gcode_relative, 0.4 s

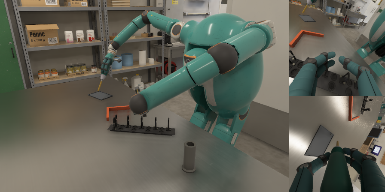R 415 -558 908, 57 46 -68, 34 62 70, 26, tips 0 -22 145, 12 21 146, -12 21 146. L 439 -11 865, -52 -71 -47, -85 47 23, 8, tips 0 13 146, 12 -12 147, -12 -12 147. Base. Camera 889 732 1259, -48 -80 -36, -85 52 -2

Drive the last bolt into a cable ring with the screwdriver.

T1 G91 G1 X-52.9 Y-16.6 Z-37.2 A15.9 B-1.9 C-7.9 S11.7
T2 G91 G1 X0.0 Y0.0 Z0.0 A0.0 B0.0 C0.0 S8.2
